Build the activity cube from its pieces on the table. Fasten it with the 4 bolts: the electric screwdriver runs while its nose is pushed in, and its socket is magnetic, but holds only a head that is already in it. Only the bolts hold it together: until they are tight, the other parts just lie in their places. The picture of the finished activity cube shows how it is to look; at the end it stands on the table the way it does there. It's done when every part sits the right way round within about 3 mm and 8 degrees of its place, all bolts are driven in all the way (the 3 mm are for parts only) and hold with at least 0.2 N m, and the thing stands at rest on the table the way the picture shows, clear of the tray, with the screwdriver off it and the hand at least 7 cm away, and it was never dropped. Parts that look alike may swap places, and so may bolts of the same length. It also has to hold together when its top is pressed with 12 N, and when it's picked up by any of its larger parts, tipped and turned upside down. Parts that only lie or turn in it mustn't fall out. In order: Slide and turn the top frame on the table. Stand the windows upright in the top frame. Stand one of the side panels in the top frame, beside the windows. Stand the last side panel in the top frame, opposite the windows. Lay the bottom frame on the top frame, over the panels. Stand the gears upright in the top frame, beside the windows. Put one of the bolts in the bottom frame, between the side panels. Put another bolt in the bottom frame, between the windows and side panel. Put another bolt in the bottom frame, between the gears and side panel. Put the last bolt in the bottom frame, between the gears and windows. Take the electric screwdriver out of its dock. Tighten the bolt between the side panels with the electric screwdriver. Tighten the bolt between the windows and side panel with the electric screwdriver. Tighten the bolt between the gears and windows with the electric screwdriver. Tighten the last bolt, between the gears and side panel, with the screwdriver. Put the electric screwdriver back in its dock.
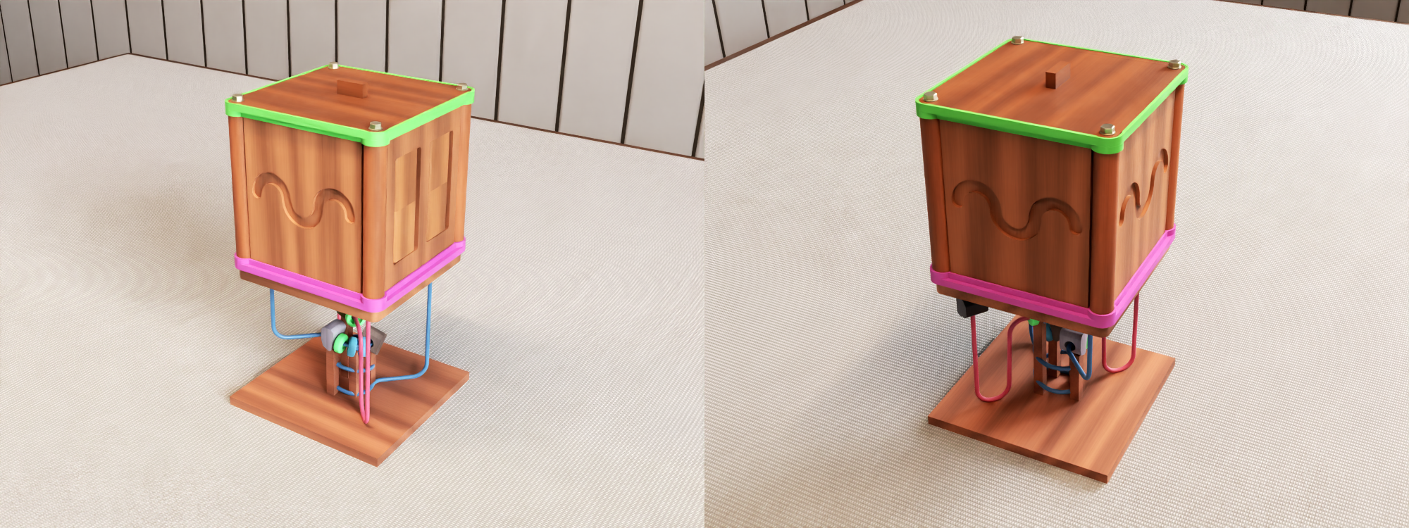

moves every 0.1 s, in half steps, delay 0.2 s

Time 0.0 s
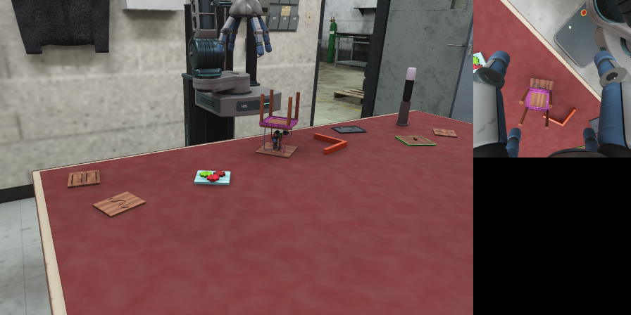C521 R514523561500600500587500549160t500407658i593500658m500593658r407500658e474466616

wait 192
R498502499
R498506496
R498514489500496500500t500502501i498500501m500498501r502500501
R524528490500472500500t500511503i484500505m500484505r516500505
R541534490499458502500t500522506i465500507m500465507r535500507
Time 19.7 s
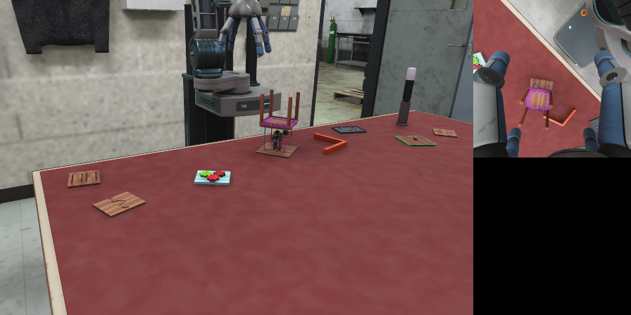C521 R514523561500600500587500549160t500407658i593500658m500593658r407500658e475467617

R488520482499504502500t500532505i449500504m500449504r551500504
R454502485499530502500i461500500m500461500r539500500
R465492495t500481494i528500493m500528493r472500493
hold
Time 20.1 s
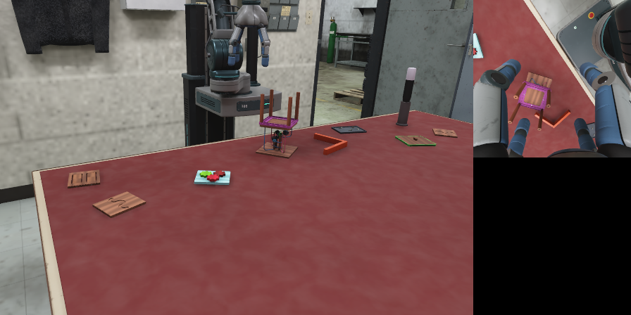C521 R516530557501600501581499559113t500429663i561500665m500561665r439500665e488471622

R505494503499500502500
hold
hold
Re511506505
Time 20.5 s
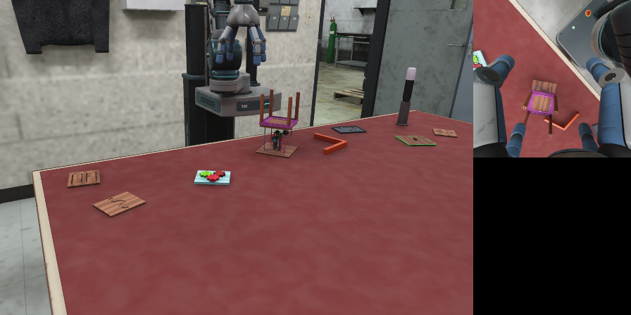C521 R512529556501600500585499552153t500412658i584500659m500584659r416500659e489471624

hold
hold
hold
hold
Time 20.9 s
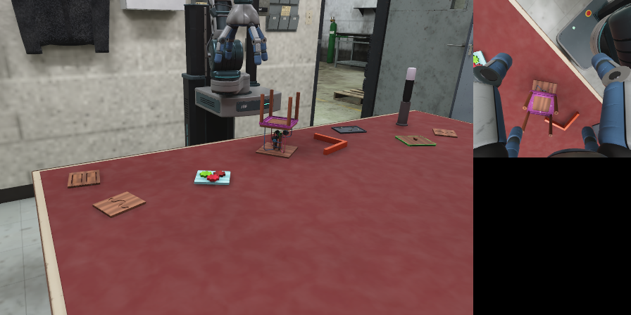C521 R512529556500600500585500552159t500411657i589500658m500589658r411500658e490472625

hold
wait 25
Re512504504
hold
hold
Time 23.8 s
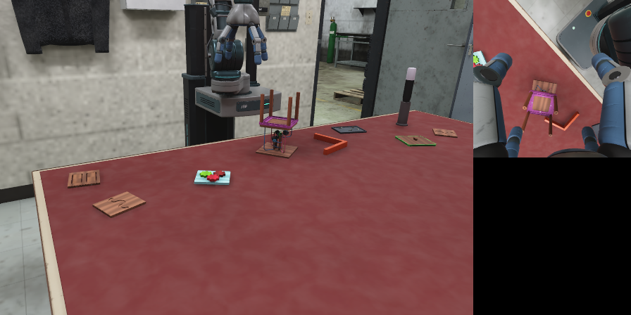C521 R512529556500600500585500552159t500411657i589500658m500589658r411500658e491472625

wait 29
R501500498
R505502496500498500500
R514508490500492500500t500505500i492500500m500492500r508500500
R530516482499484502500i491500500m500490500r510500500
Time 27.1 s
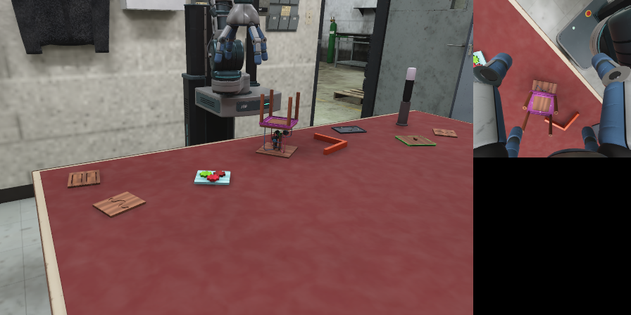C521 R512529556500600500585500552159t500411657i589500658m500589658r411500658e491472625

R544524475499476502500t500505500i496500500m500496500r504500500
R558530470499468502500t500505500i497500500m500497500r503500500
R565534463500464500500t500501500i499500500m500499500r501500500
R569534461498462499500t500508502i485500502m500485502r515500502
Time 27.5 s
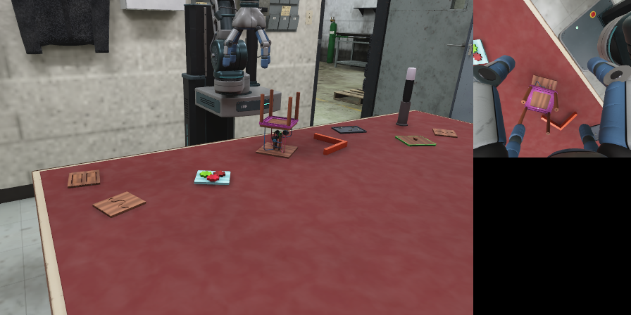C521 R516532553500600500581500559147t500415658i582500658m500581658r419500658e492471620

R568536462498462499500t500519502i469500501m500469501r531500501
R567538464498464499500t500526501i461500499m500461499r539500499
R560542467498468499500t500494498i512500498m500512498r488500498
R547550475498474499500
